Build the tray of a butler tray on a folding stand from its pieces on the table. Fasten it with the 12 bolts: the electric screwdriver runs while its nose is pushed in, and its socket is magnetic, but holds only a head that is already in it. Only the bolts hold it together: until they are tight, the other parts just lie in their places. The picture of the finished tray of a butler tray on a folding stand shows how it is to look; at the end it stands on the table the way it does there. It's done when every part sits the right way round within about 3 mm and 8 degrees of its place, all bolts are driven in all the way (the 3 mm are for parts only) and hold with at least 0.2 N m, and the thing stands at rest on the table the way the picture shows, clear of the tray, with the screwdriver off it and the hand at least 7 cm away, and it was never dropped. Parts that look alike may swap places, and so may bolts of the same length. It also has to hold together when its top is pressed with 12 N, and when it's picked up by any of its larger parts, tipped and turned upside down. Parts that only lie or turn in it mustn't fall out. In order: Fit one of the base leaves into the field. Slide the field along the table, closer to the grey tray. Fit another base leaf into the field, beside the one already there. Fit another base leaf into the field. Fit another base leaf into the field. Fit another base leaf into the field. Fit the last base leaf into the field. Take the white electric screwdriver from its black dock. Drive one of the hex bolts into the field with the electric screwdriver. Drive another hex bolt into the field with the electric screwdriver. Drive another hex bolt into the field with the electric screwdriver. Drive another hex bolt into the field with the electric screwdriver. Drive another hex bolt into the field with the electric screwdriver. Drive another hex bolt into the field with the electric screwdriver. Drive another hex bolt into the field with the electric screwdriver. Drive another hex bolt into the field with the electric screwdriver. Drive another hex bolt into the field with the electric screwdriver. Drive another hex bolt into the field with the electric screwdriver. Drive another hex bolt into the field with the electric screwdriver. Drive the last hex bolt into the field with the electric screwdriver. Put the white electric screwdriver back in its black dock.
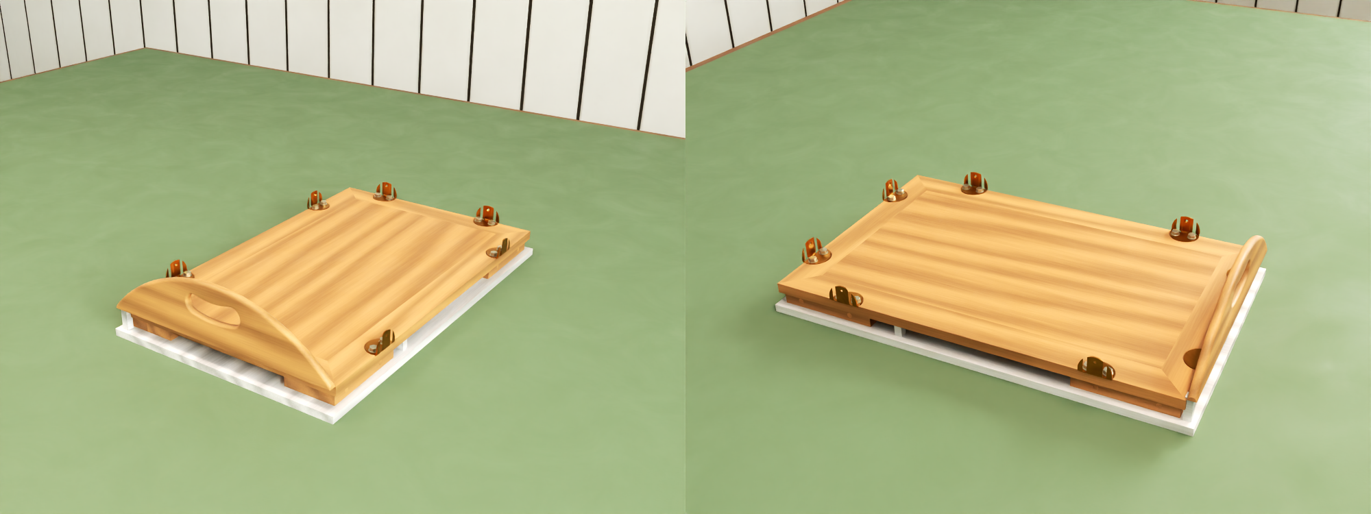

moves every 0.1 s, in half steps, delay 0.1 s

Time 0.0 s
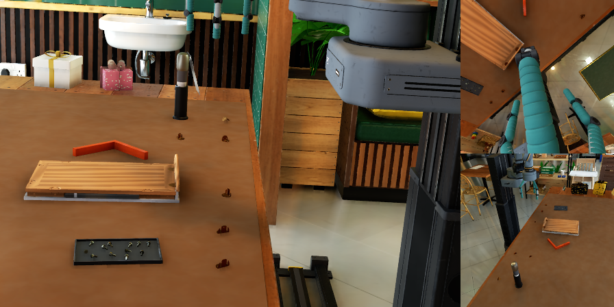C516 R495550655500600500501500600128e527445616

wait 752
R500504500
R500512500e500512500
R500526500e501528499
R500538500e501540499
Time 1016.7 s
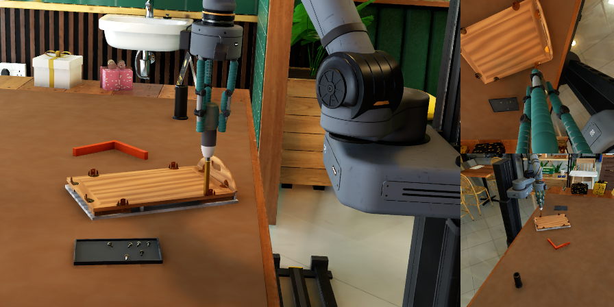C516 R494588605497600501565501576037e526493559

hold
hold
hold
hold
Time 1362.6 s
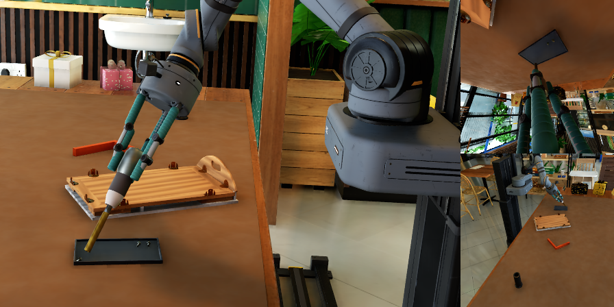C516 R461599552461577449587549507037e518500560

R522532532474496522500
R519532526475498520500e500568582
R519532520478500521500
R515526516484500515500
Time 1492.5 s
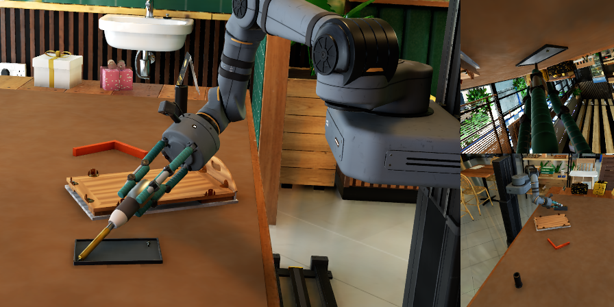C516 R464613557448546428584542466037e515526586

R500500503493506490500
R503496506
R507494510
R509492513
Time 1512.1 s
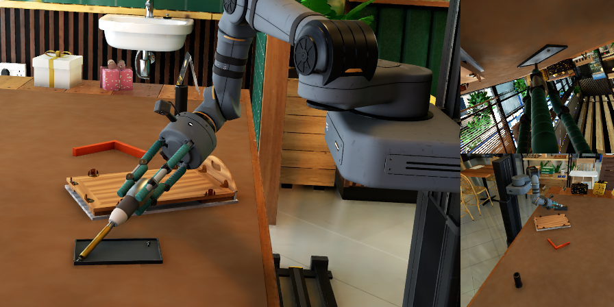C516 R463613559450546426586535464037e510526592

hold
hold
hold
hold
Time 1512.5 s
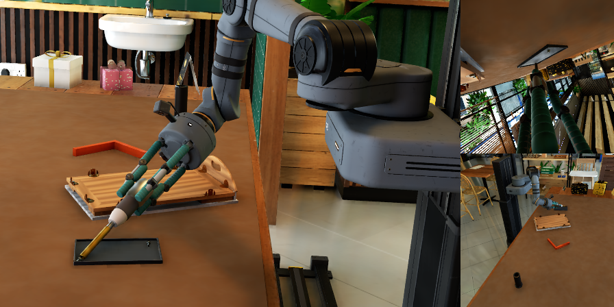C516 R463613559451546426586535464037e510526593

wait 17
R500500497
R500498494
R499498493
hold
R499500496
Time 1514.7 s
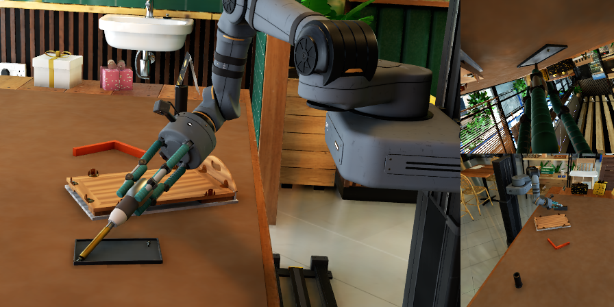C516 R463613558451547427586535464037e510525592

R497500494
R497500494497504494500
R499498496491510484500
R500498500487514477500
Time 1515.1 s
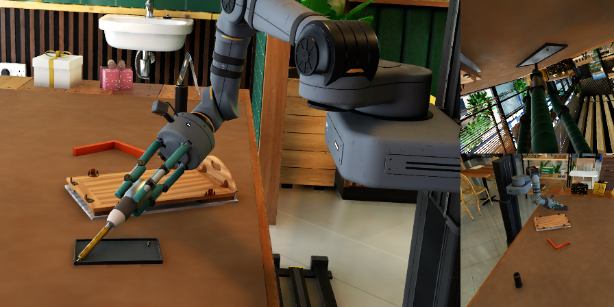C516 R462613557451546426587534463037e510525591

R500500500485514475500
R500500500485514475500
R500500500487512477500
R501500501495506489500
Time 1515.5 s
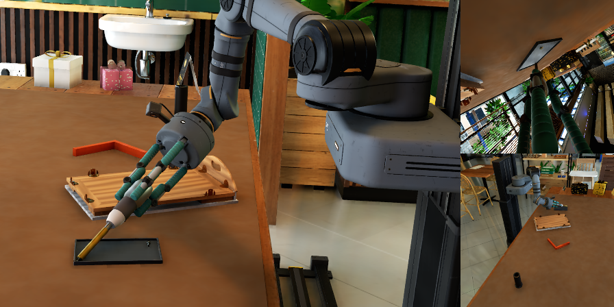C516 R462613557451547426586514451037e509524592

R501500501507496507500
R501500501514488520500
R500500500516484523500
R500498500516486523500
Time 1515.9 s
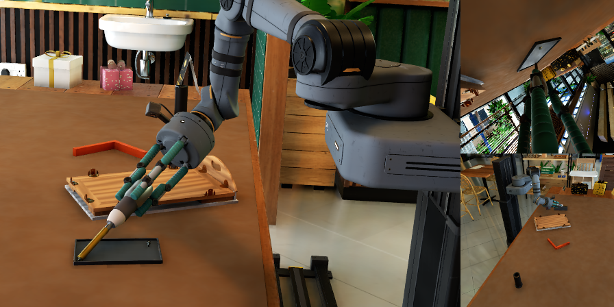C516 R462613557451547426587516453037e509524592

R500498500516486523500
R500498500516486523500
R499500499515486525500
R499500499515486525500e505508490
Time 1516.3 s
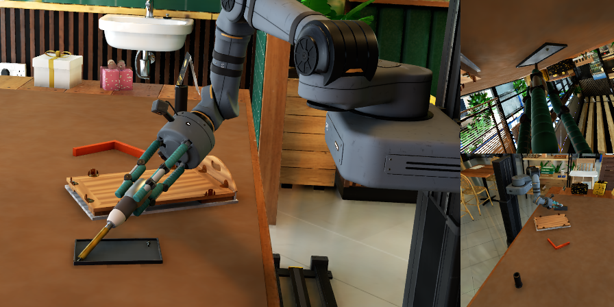C516 R462613557451547427586537466037e509524591

R499500501515486525500
R500500500515486522500
R500500500515488519500
R501502501507494507500
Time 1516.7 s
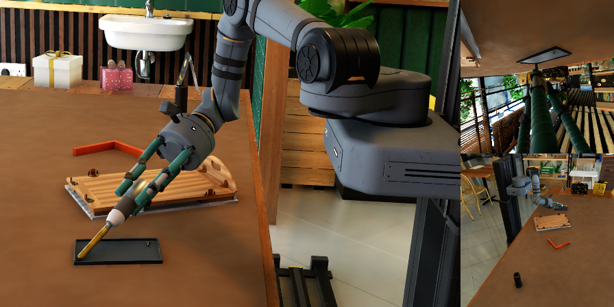C516 R462613557450546426581555480037e510526590

R501502501496506490500
R500500500488512478500
R501500499487514474500
R501498501489510480500
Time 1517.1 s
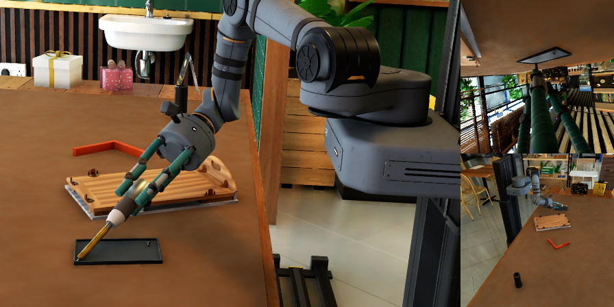C516 R462613557450546426582552477037e510526590

R503494506
R504492510500502497500
R507490513
R511490517
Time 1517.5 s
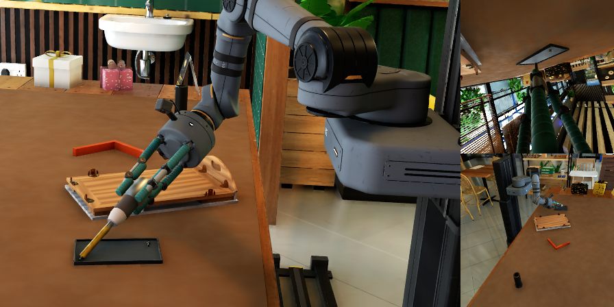C516 R463612558451547427585543471037e510524591

R512494524
R511496523
hold
hold
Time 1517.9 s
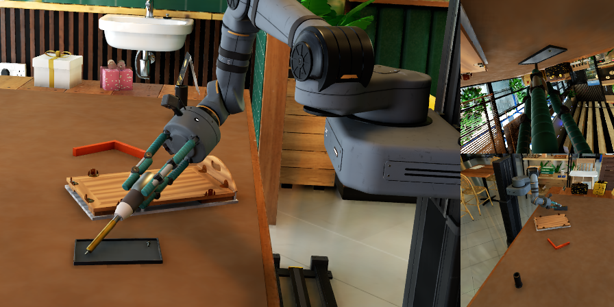C516 R465611563451547427585543470037e512523593

hold
hold
hold
hold
hold
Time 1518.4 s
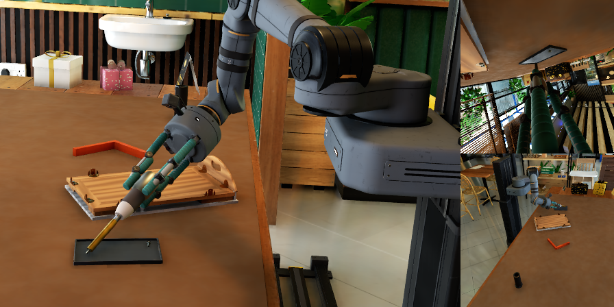C516 R465611563451547427585543470037e512523594

hold
hold
hold
hold
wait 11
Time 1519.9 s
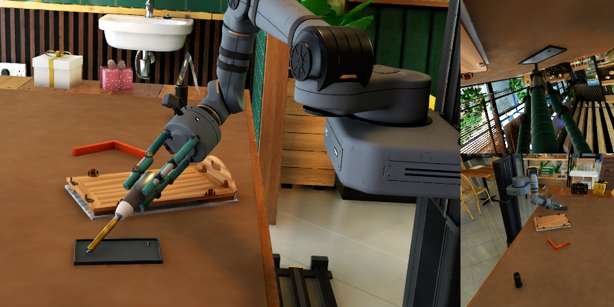C516 R465611563451547427585543470037e512523594

hold
hold
hold
hold
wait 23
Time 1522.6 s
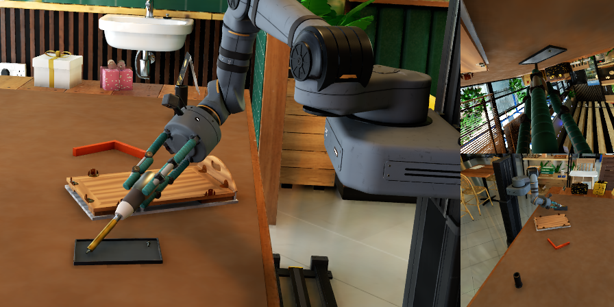C516 R465611563451547427585543470037e512523594

hold
hold
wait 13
R500496503500498500500
R503488509503498500500
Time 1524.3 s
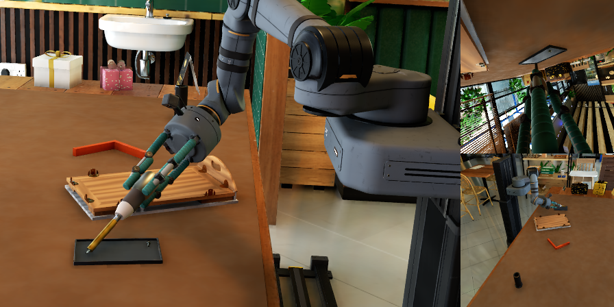C516 R465611563451547427585543470037e512523594

R505476520507498499500
R508460531513498496500
R506446544519496496500
R505438555523494495500
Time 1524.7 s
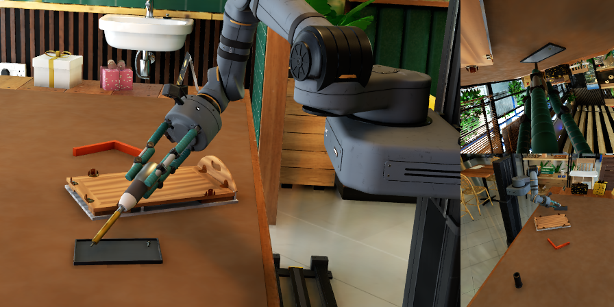C516 R466606567453553429586544475037e513517592

R505436564527494494500
R506438568529492492500
R506442568530492491500
R504452568530492491500
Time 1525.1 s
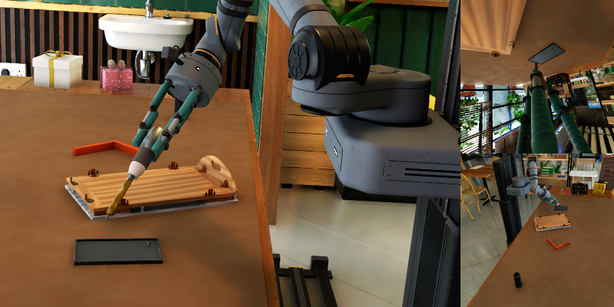C516 R467593580459569440590543488037e515502586

R502460567530490491500
R504466565531490490500
R504470565531490490500
R502474564530488491500
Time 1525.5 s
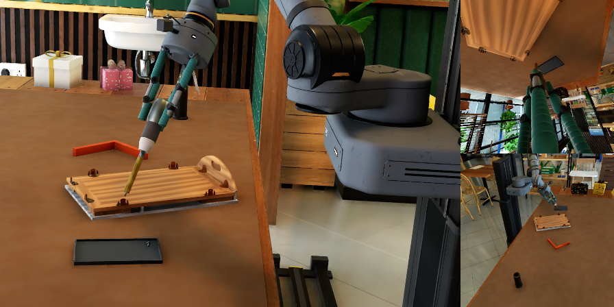C516 R468584595470584456593536504037e514494582

R502480564529488490500
R499484564529488490500
R499488564529488490500e485504495
R502492564527488488500
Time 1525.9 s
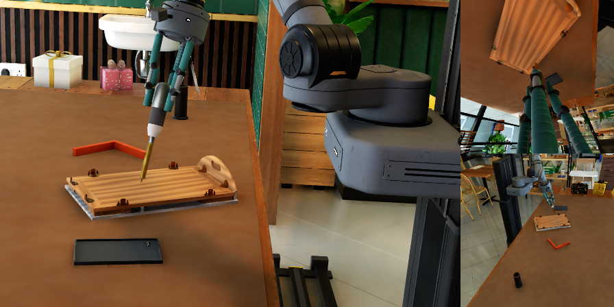C516 R469579609481594473595525520037e511491580

R505496564527488488500
R505500567526486489500
R508500572523486489500
R512500577519488491500
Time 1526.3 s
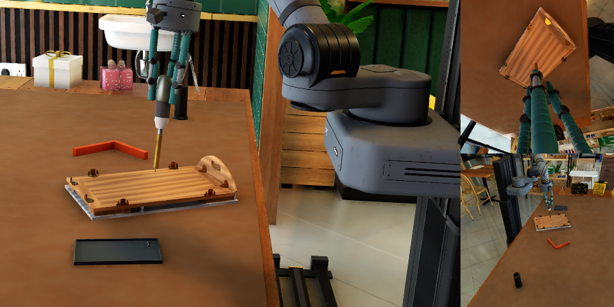C516 R470579623491599492594511533037e507493581

R514500580513488493500
R516502575506488497500
R514502564503492500500
R510500546501494501500
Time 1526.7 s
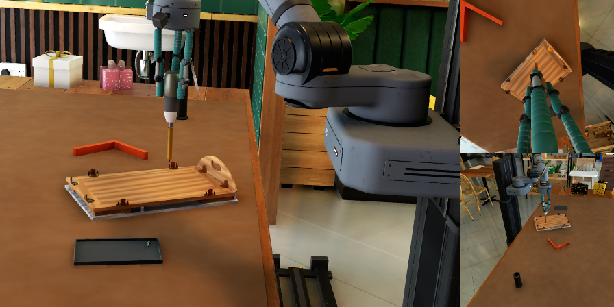C516 R472579640498600501591502542037e505496590

R506498527
R502498514503498500500
hold
hold
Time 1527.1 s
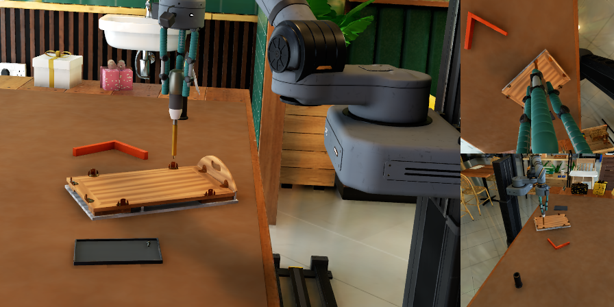C516 R474580647497600501589502545037e505497596

R500498497
hold
hold
hold
hold
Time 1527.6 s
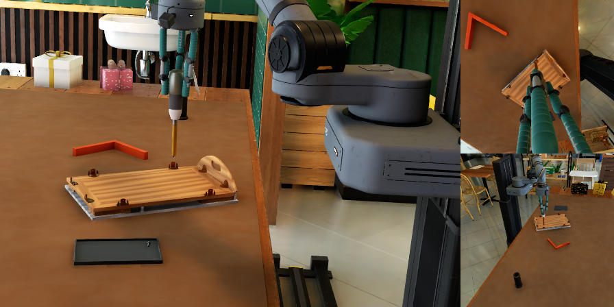C516 R474580647497600502589502545037e505497595

hold
hold
hold
hold
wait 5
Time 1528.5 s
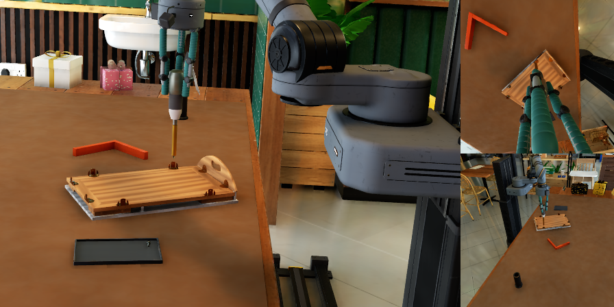C516 R474580647497600502589502545037e505497595

hold
hold
hold
hold
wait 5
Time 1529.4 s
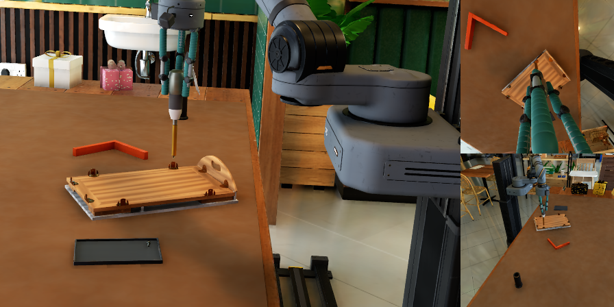C516 R474580647497600502589502545037e505497595

hold
hold
hold
hold
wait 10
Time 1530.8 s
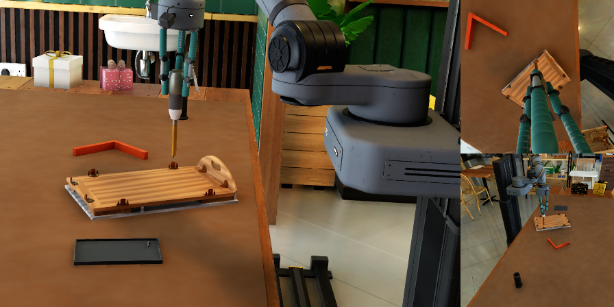C516 R474580647497600502589502545037e505497595

hold
hold
hold
hold
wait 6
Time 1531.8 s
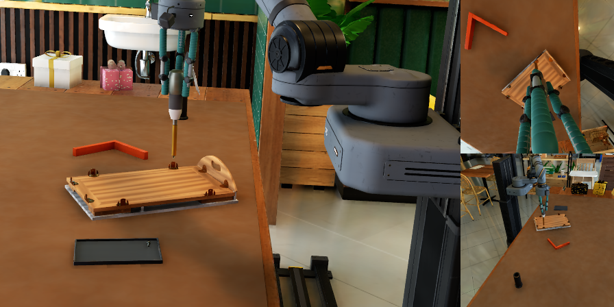C516 R474580647497600502589502545037e505497595

hold
hold
hold
hold
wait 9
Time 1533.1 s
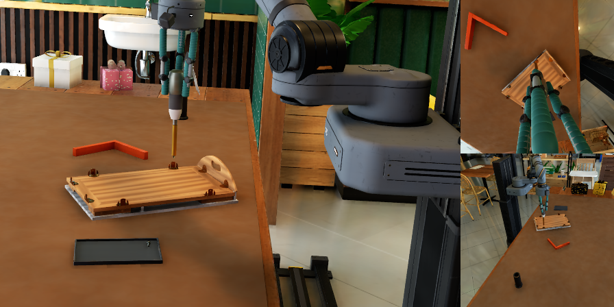C516 R474580647497600502589502545037e505497595

hold
hold
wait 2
R500502497
R499506496
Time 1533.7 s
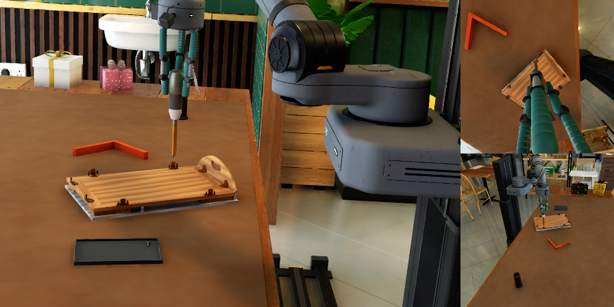C516 R474580647497600502589502545037e505497595

R497508494
R497508494
R499508496
R499508499
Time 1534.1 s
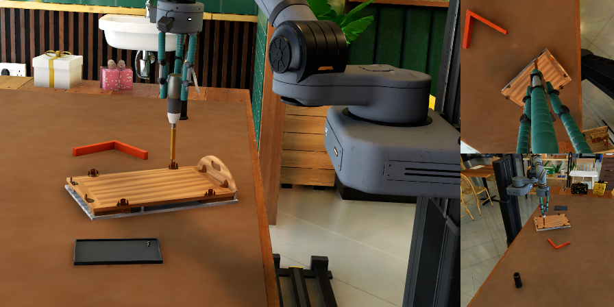C516 R473582646497600502589502545037e504498594

R500510500
R500508503
R500506503
R498504504
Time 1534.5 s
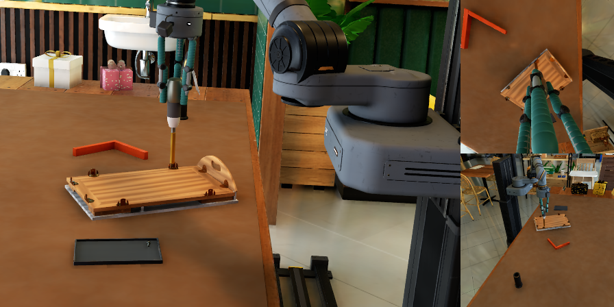C516 R473584646497600502589502545037e504499595

R497504503
R499504501
R500506500
R501506499
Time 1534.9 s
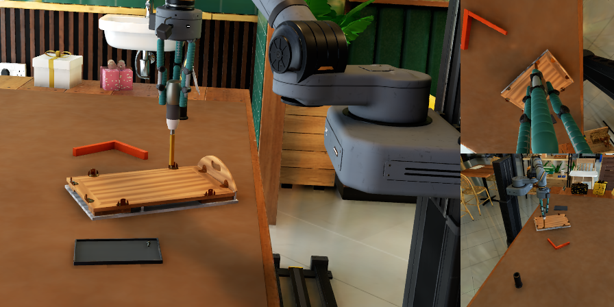C516 R473585647497600502589502545037e504500595

R501508499
R500508500
R500508500
R500508500
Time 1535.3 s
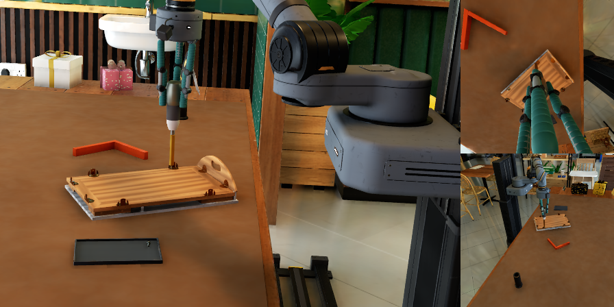C516 R473586647497600502589502545037e504500595

R501508499
hold
R500502500
hold
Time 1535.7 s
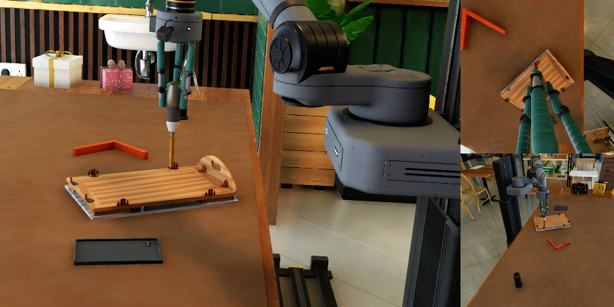C516 R473587647497600502589502545037e504500595

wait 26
R500504500
R500506500
R501508501
R501510501
R500510503
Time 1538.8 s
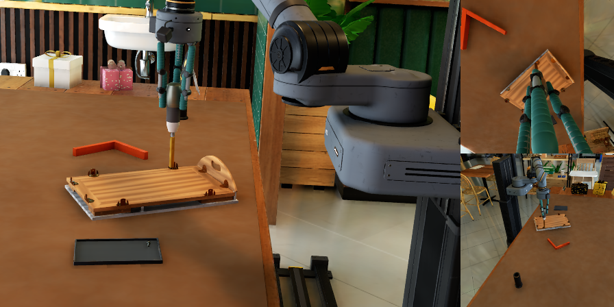C516 R473587647497600502589502545037e504500596

R500510503
hold
R500510500
hold
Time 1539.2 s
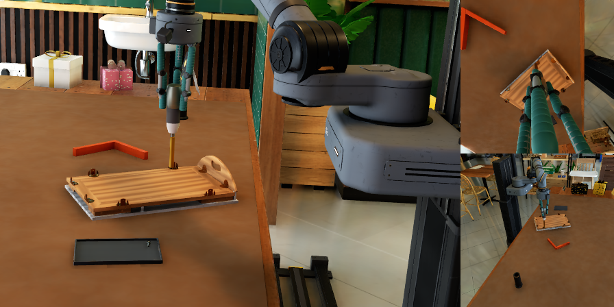C516 R473588647497600501589502545037e504501596

hold
R500510500
Re499512499
hold
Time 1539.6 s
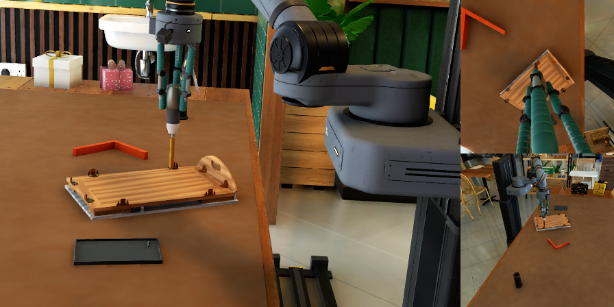C516 R473588647497600502589502545037e503501596

hold
R500512500
hold
hold
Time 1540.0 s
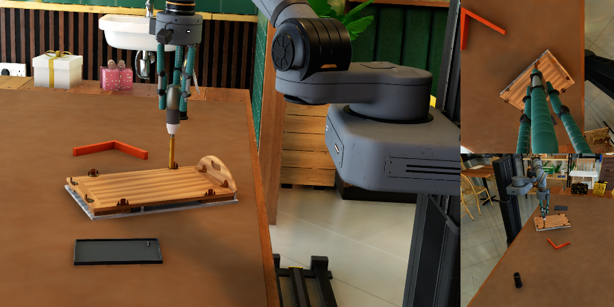C516 R473588647497600502589502545037e503502595

R500512500
hold
hold
hold
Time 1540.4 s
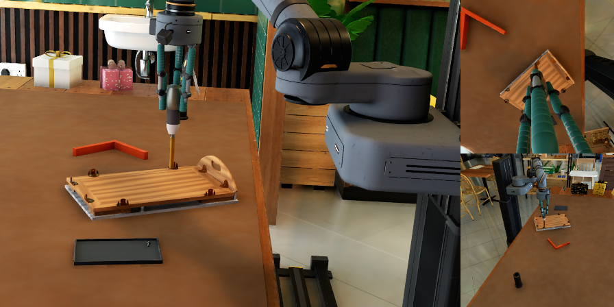C516 R473588647497600502589502545037e503502595

hold
hold
hold
hold
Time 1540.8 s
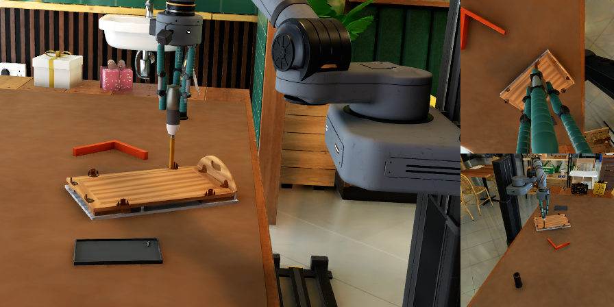C516 R473588647497600502589502545037e503502595

hold
hold
hold
hold
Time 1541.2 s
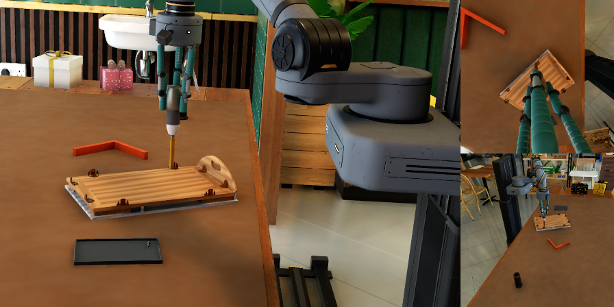C516 R473588647497600502589502545037e503502595

hold
hold
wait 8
R500506500
R500500500
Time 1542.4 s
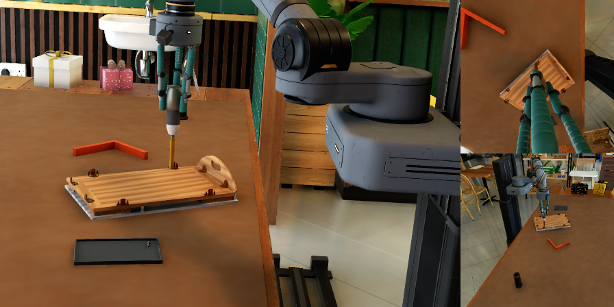C516 R473588647497600502589502545037e503502595

R500494500
R500494500500496500500
R500494500500494500500
R500494500500492500500
